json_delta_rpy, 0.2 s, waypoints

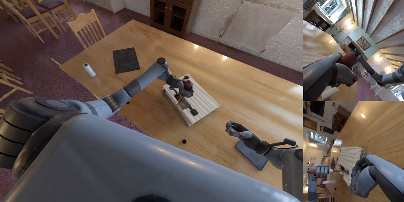R 364 -288 124, -8 100 5, 81 10 -58, 0, tips 18 40 108, 24 50 108, 6 44 72, -13 41 64. L 403 -58 206, -91 -42 -1, -42 91 -1, 0, tips 38 -59 105, 24 -37 70, 6 -36 69, -12 -32 64. Base. Head 21 62. Camera 110 23 647, 44 17 -88, 36 -93 0

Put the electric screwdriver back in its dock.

{"right": {"position": {"x": 0.3, "y": -0.1, "z": -0.2}, "thumb": {"thumb_x": 0.2, "thumb_y": 1.1, "thumb_z": -0.2}, "index": {"index_x": 0.0, "index_y": -0.9, "index_z": -0.3}, "middle": {"middle_x": 0.0, "middle_y": 0.1, "middle_z": -0.6}, "ring": {"ring_x": 0.0, "ring_y": 0.0, "ring_z": 0.1}}, "left": {"position": {"x": -0.3, "y": 0.0, "z": -1.7}, "rotation": {"roll": -0.1, "pitch": 1.1, "yaw": 0.0}, "thumb": {"thumb_x": -0.9, "thumb_y": -3.4, "thumb_z": -1.7}, "index": {"index_x": -1.0, "index_y": -7.0, "index_z": -13.0}, "middle": {"middle_x": 3.0, "middle_y": -7.3, "middle_z": -11.7}, "ring": {"ring_x": 1.0, "ring_y": -10.0, "ring_z": -9.1}}}
